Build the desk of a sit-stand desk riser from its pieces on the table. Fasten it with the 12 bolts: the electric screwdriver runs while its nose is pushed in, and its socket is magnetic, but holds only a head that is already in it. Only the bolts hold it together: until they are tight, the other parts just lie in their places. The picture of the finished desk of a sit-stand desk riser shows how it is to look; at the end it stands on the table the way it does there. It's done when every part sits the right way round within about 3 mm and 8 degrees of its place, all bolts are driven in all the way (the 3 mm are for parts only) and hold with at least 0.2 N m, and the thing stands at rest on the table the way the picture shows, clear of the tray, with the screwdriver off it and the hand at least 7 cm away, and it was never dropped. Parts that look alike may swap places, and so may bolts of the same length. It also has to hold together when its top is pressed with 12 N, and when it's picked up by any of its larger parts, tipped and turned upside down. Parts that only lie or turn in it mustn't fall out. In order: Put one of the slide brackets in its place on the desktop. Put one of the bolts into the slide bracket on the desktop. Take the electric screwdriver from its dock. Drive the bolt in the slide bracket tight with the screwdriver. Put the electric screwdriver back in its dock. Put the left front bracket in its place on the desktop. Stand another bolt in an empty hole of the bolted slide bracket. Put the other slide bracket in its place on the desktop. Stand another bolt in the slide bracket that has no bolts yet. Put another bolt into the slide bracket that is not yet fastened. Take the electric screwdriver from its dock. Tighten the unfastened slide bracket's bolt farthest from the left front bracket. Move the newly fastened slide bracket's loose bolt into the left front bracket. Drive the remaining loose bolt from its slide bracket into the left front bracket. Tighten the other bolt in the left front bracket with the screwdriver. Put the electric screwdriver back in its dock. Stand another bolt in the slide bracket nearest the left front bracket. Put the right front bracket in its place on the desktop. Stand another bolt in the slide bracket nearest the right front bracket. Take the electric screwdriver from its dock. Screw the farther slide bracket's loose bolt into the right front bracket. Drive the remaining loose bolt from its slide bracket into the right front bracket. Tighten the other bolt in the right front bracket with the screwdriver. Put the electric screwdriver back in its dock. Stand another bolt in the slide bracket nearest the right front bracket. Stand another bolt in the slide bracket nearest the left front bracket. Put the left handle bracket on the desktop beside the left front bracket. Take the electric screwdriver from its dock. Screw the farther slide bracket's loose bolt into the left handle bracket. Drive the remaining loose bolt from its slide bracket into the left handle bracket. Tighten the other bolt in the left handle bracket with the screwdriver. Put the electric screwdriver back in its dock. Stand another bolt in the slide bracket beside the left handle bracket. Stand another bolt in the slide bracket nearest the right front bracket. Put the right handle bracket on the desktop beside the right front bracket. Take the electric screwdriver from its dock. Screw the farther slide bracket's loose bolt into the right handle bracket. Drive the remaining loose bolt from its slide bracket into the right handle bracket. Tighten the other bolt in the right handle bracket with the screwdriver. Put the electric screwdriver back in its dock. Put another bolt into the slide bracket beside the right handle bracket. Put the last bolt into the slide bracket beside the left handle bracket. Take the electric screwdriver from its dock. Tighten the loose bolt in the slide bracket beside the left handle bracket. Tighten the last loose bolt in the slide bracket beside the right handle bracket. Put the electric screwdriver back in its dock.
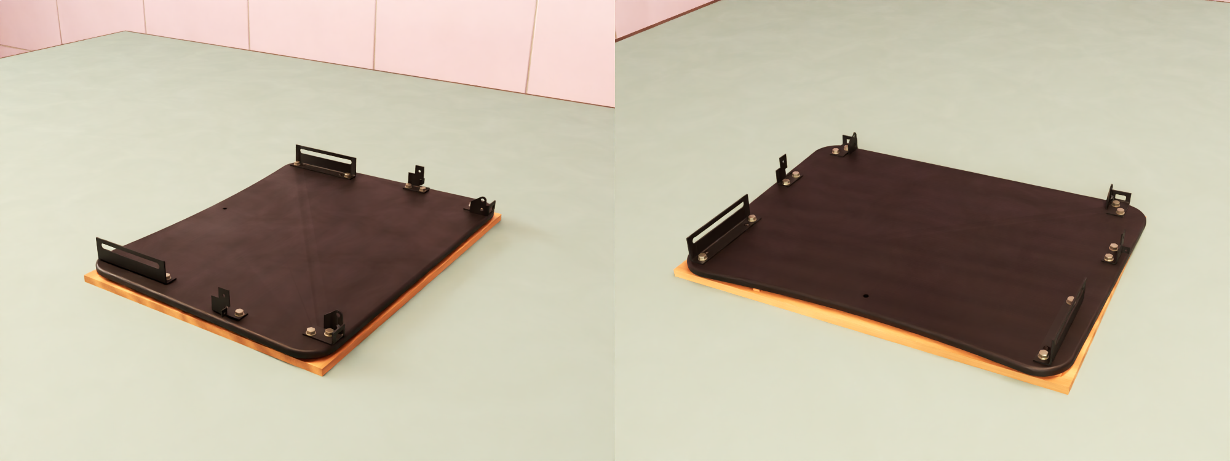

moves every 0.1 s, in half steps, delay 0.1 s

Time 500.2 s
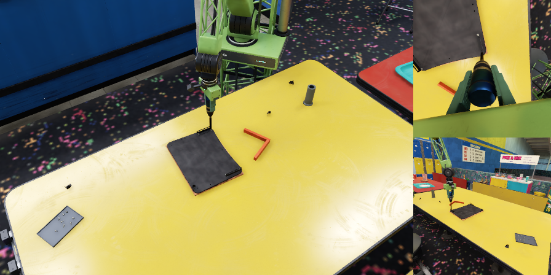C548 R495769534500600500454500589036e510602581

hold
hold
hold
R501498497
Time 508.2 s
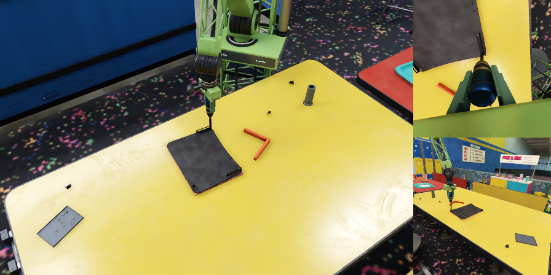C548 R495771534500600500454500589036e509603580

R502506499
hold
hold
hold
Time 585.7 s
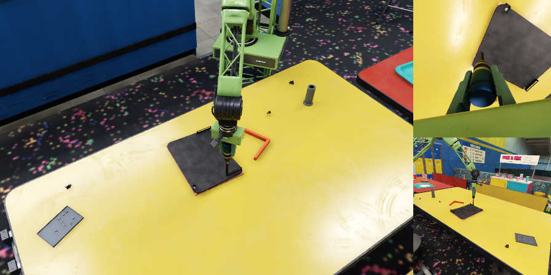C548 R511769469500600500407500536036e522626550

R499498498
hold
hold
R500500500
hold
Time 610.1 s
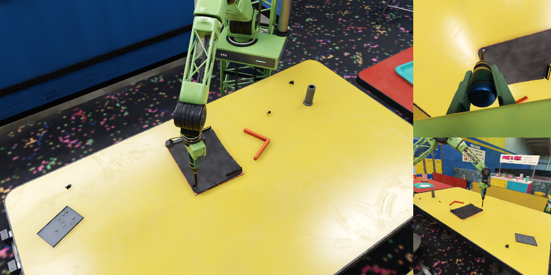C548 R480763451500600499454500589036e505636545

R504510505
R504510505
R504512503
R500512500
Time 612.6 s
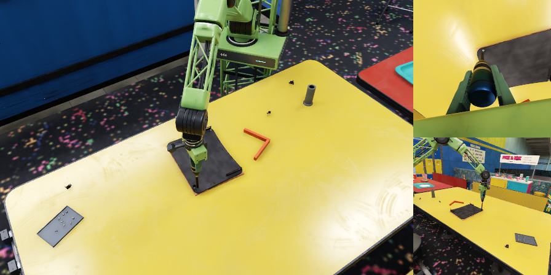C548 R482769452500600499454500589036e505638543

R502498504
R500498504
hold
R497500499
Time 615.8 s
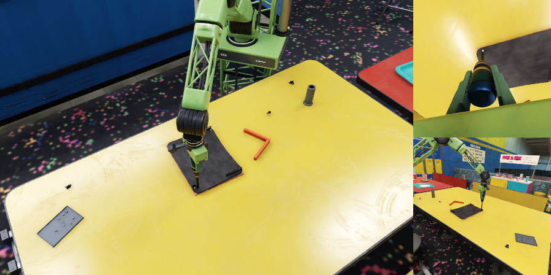C548 R482770453500600499454501589036e505638543

hold
R499500498
hold
R500500500
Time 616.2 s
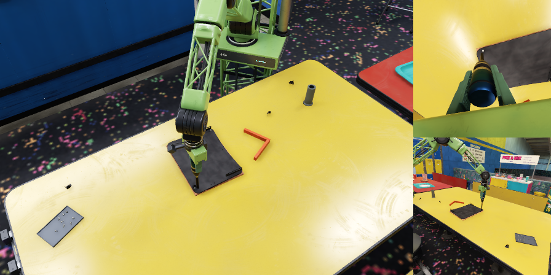C548 R481770452500600500454500589036e504639542

hold
hold
hold
R500500500
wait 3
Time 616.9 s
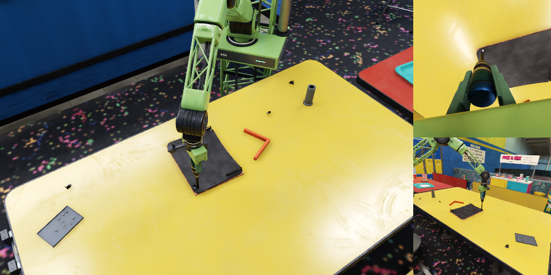C548 R482770452500600500454500589036e505639542

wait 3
R500502500
R500504500
R500506500
R502508499
R502508499
hold
R500506500
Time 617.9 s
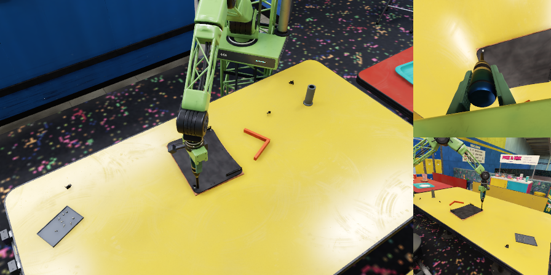C548 R482771452499600500454500589036e505639542

hold
hold
R500506500
hold
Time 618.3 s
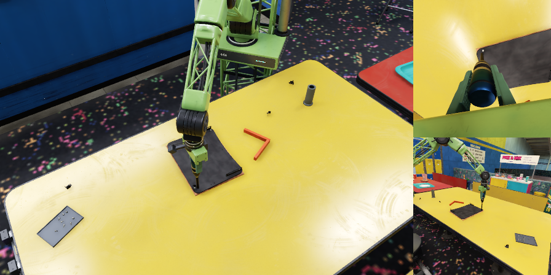C548 R482771452500600499454500589036e505639542

hold
R500506500
hold
R498508501
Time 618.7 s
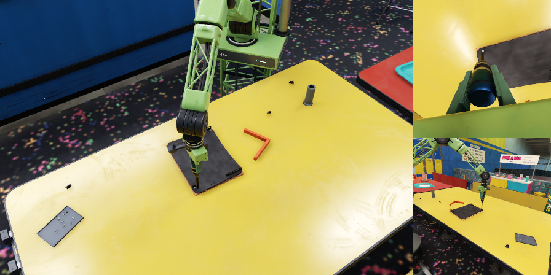C548 R482771452500600499454500589036e505639542

hold
R500508500
hold
hold
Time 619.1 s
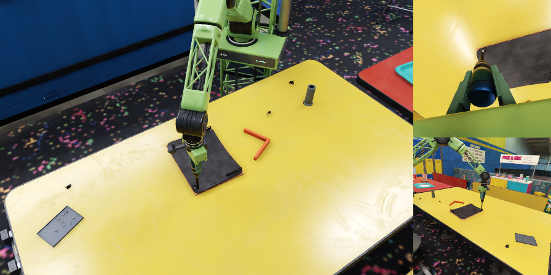C548 R482771452500600499454501589036e504639542

hold
hold
hold
R500508500
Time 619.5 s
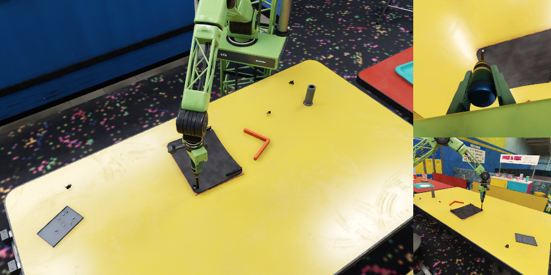C548 R482771452500600499454501589036e504639542

hold
hold
hold
hold
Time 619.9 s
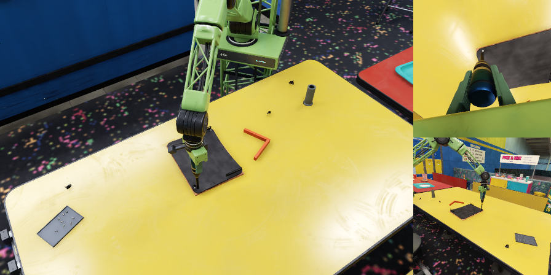C548 R482771452500600499454501589036e504639542

R500508500
hold
hold
R500508500
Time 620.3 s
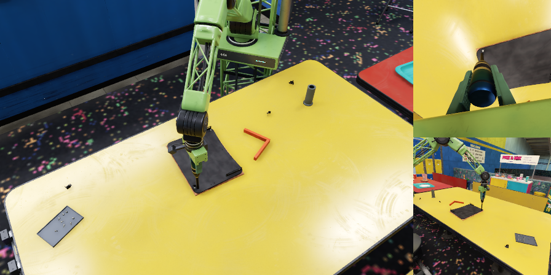C548 R482772452500600499454501589036e504639542

hold
hold
hold
hold
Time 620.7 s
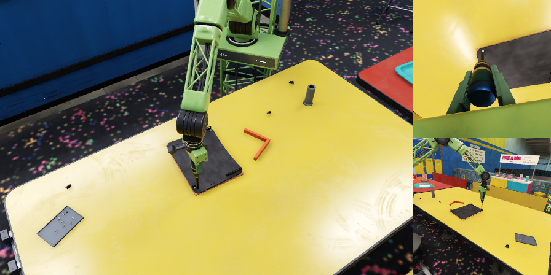C548 R482772452500600499453500588035e504639542

hold
hold
hold
hold
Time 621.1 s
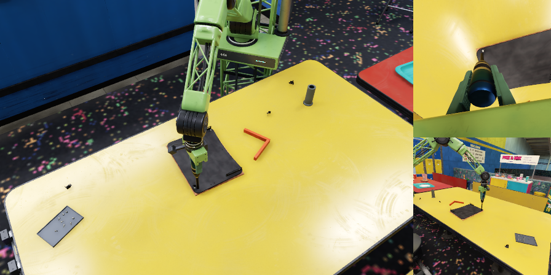C548 R482772452500600499454500589035e504639542

R500504500
R500500500
R500500500
R500502500
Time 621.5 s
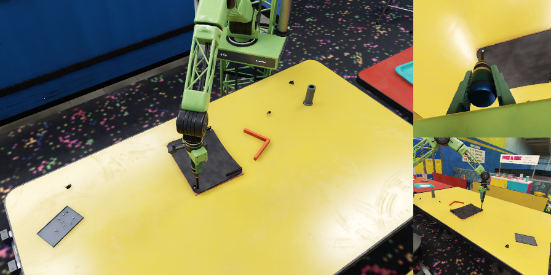C548 R482771452500600499454500589035e504639542

R500502500
hold
hold
hold
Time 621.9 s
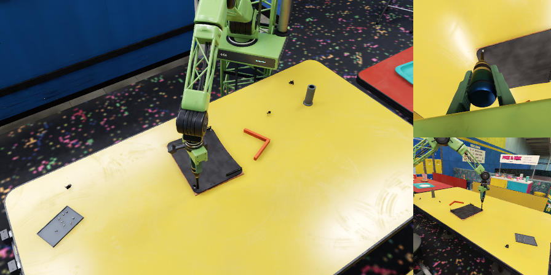C548 R482771452500600499454500589035e505639542

hold
hold
hold
hold
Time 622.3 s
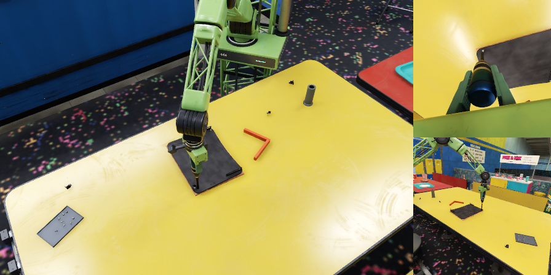C548 R482771452500600499454500589035e505639542

hold
hold
hold
hold
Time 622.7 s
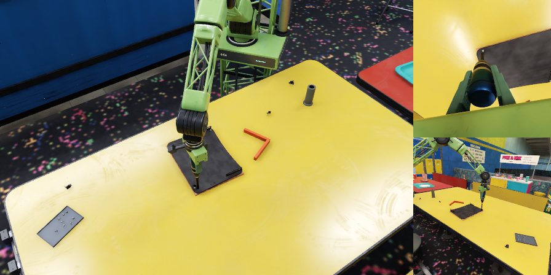C548 R482771452500600499454500589035e505639542

hold
hold
hold
hold
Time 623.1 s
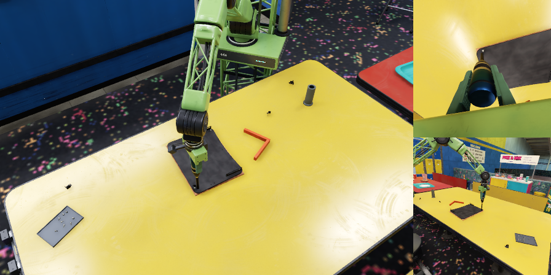C548 R482771452500600499454500589035e505639542

hold
hold
hold
hold
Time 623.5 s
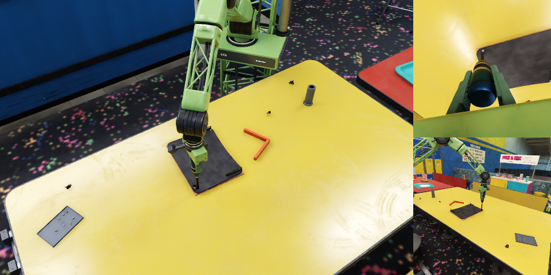C548 R482771452500600499454500589035e505639542

hold
hold
hold
hold
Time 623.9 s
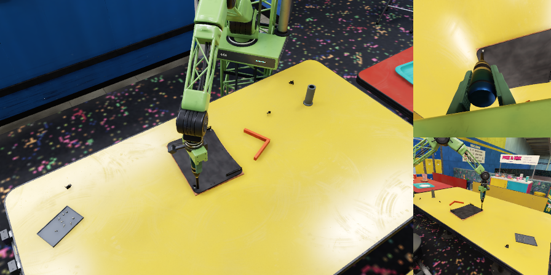C548 R482771452500600499454500589035e505639542

hold
hold
hold
hold
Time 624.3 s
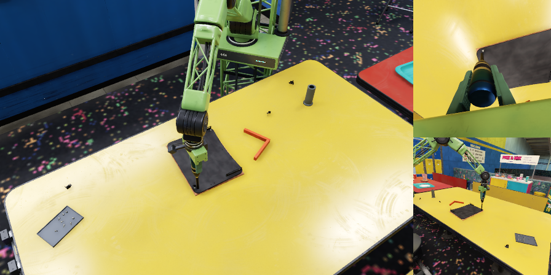C548 R482771452500600499454500589035e505639542

hold
hold
hold
hold
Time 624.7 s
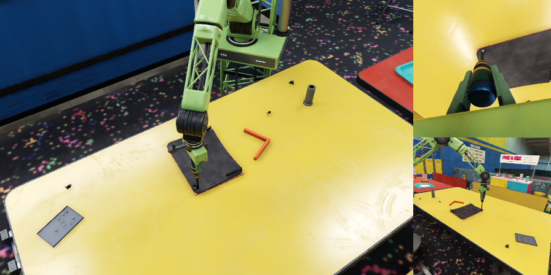C548 R482771452500600499454500589035e505639542

hold
hold
R497504499
R495504498
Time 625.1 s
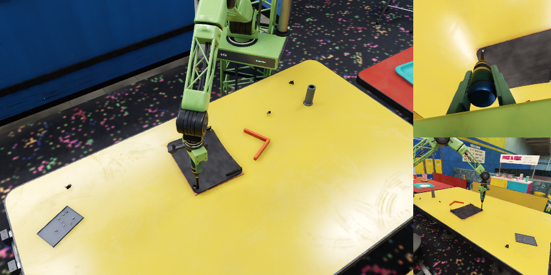C548 R482771452500600499454500589035e505639542

R494504496501500497500
R494504496
R491504495500500500500
R489502496501502497500
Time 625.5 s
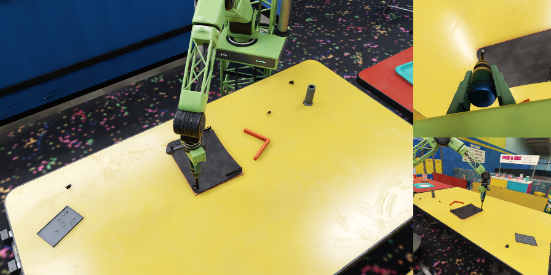C548 R481771452502600500454501589035e503640542

R488504494500502496500
R488504494501500497500
R488504493502500499500
R486506493503500496500
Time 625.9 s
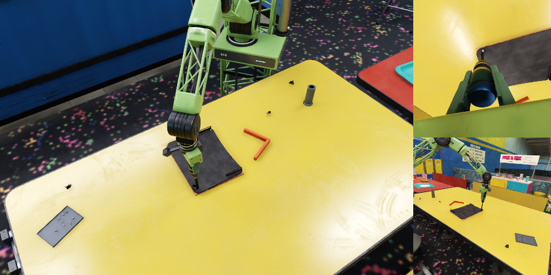C548 R479771451507600503454501589035e500643541

R484506494502500495500
R486506493503500496500
R485506492501500497500
R483504493503500496500
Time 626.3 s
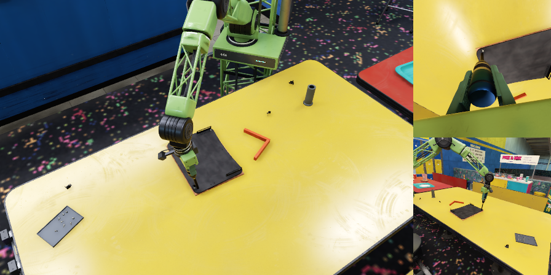C548 R477771450514599506454501589035e497647539

R483506493502500495500
R485506492503500496500
R487506491501500497500
R488506493501500497500
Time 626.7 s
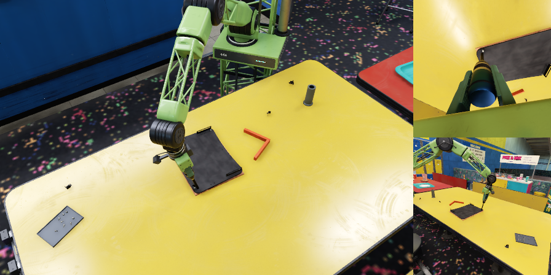C548 R475772449522597510454501589035e492652537

R488506493501500497500
R487506491503500496500
R488506493503500496500
R488506494501502497500
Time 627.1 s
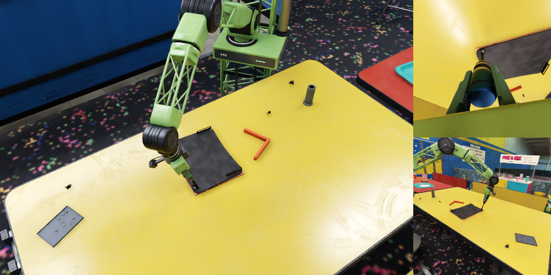C548 R473772448528595514454500589035e489657534

R489506496499500498500
R491506495499500498500
R493504495500500500500
R494504496500500500500
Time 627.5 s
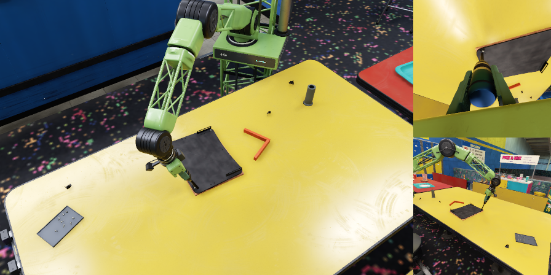C548 R471773447533593516454501589035e486661533

R496504495500500500500
R496504497500500500500
hold
hold
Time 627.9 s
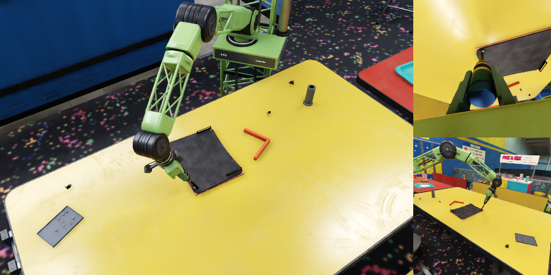C548 R471773447535592518454500589035e485664532

R500502500498500501500
hold
R497498499
R496496497
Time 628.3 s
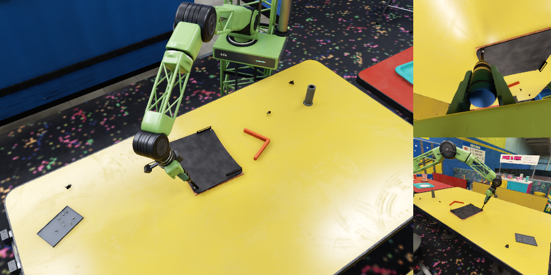C548 R471773447535592518454500589035e485664532

R498492496
R500488496
R502488495
R503492492
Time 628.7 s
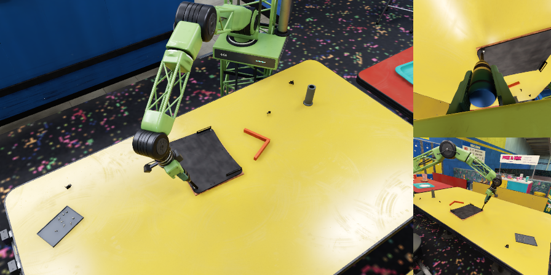C548 R470772446534592517454501589035e485663532

hold
hold
hold
hold
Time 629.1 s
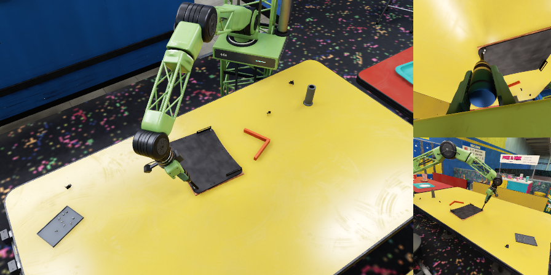C548 R471771445534592517454501589035e485664532

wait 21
R498488501
R496472500
R499456503495500509500
R509450509489500519500
R521450516484500527500
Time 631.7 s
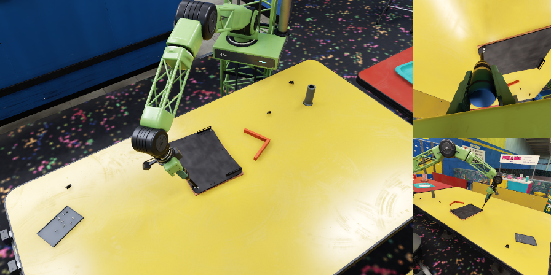C548 R470766445532593516454501589035e486660534

R524464522482500531500
R524482522483500530500
R521496521487500528500
R517510516491500522500
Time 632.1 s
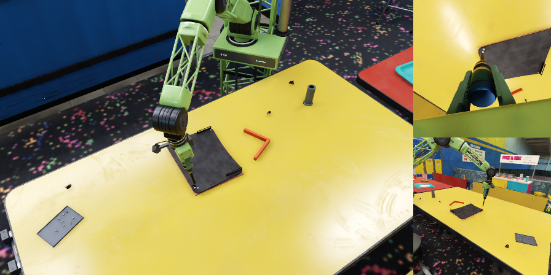C548 R475759449512599504454502589035e497641543

R510516511495498513500
R505512506499500507500
R503506501499500503500
hold
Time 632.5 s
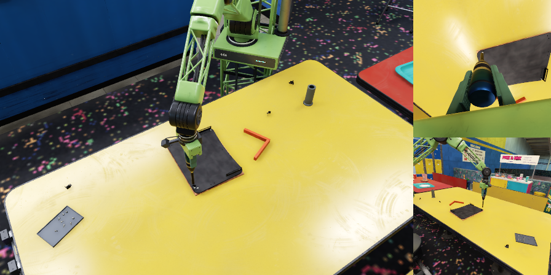C548 R477762452500600500454500589035e503636545

hold
R500500500
hold
hold
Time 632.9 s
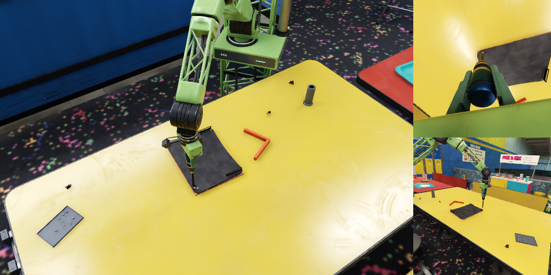C548 R477762452500600499453501588035e503636545

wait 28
R501500502
R504504503
R505508502
R505512502
R504514503
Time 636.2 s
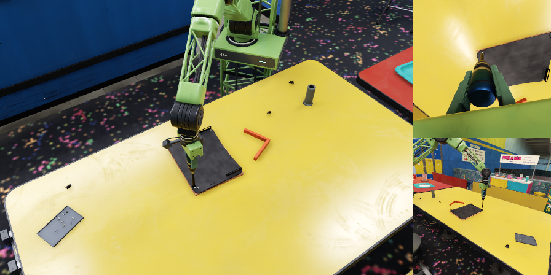C548 R478764452500600499453501588035e503636545

R501512502
R499512503
R499516503
R500514500
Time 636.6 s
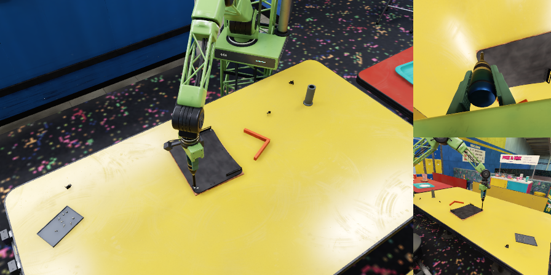C548 R478767453500600499453501588035e503637544

R500508500
R500504500
hold
R500504500
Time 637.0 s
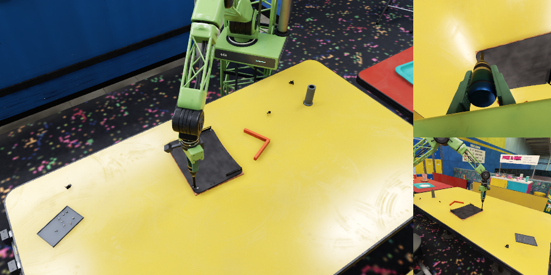C548 R478770453500600499453501588035e503639543

R501504502
R500506500
R500508500
R500510500
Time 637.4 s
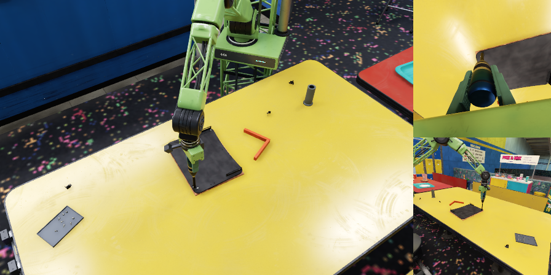C548 R478770453500600499453501588035e503639543

hold
R500508500
hold
hold
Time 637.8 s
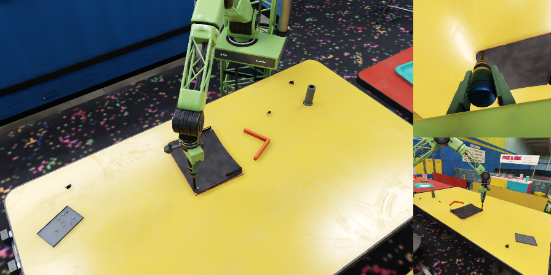C548 R478771453500600499453501588035e503639542

R500506500
hold
R498508501
hold
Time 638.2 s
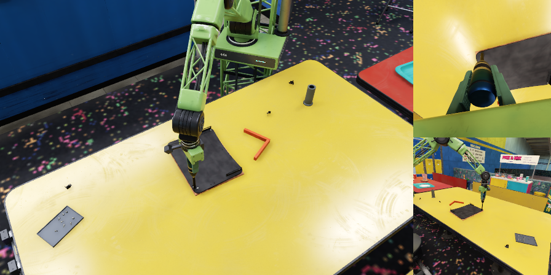C548 R478771453500600499453501588035e503639542

hold
R500506500
R500508500
hold
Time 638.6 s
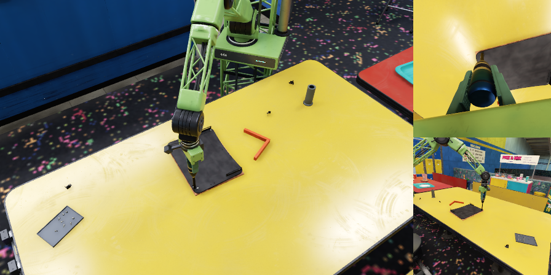C548 R478771453500600499453501588035e502639542

hold
hold
hold
R500508500
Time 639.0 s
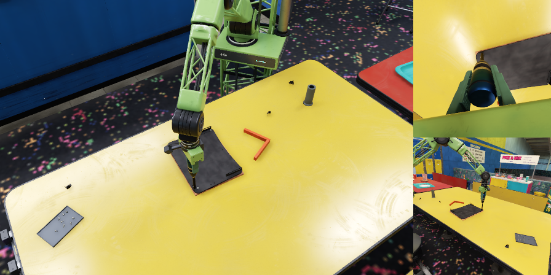C548 R478771453500600499453501588035e502639542

hold
hold
hold
hold
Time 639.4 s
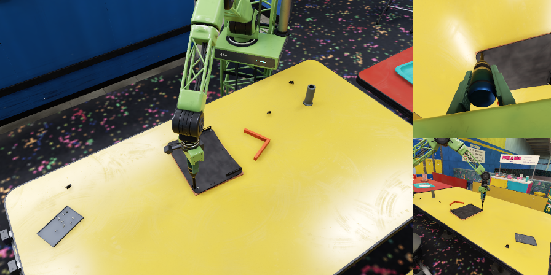C548 R478771453500600499453501588035e502640542

R500508500
hold
R500508500
hold
